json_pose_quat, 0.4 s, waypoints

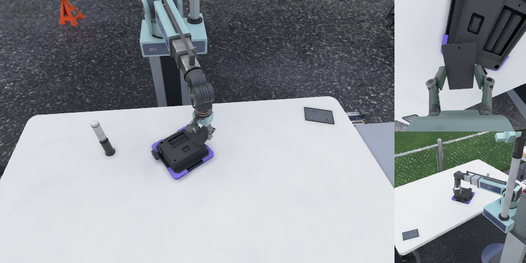R 637 151 123, 4 2 -100, -63 -77 -4, 61. Base. Camera 1258 71 949, -61 5 -79, 9 100 0
{"arm": {"position": [0.637, 0.151, 0.123], "rotation": [0.018, -0.941, 0.337, -0.017], "gripper": 0.061}, "base": [0.000, 0.000, 0.000]}

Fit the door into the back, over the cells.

{"arm": {"position": [0.630, 0.051, 0.105], "rotation": [0.004, -0.878, 0.479, -0.004], "gripper": 0.056}}
